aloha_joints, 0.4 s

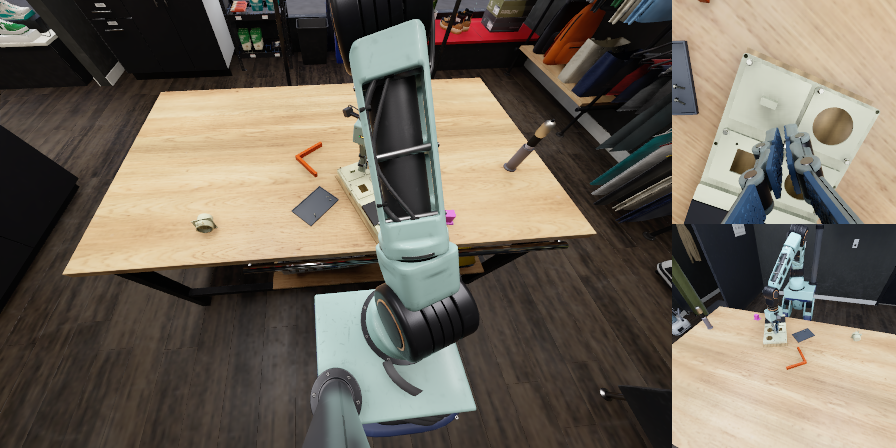R joints -17 40 -26 97 22 48 103, 548 -19 849, -1 0 -100, 85 -53 -1, 5. Torso joints 308. Base. Camera -13 129 1427, 50 -5 -87, -9 -100 0
[-0.293, 0.697, -0.454, 1.694, 0.388, 0.843, 1.805, 0.04, 0.308, 0.000, 0.000, 0.000]

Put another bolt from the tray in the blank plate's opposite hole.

[-0.290, 0.703, -0.448, 1.700, 0.394, 0.832, 1.801, 0.00, 0.308, 0.000, 0.000, 0.000]
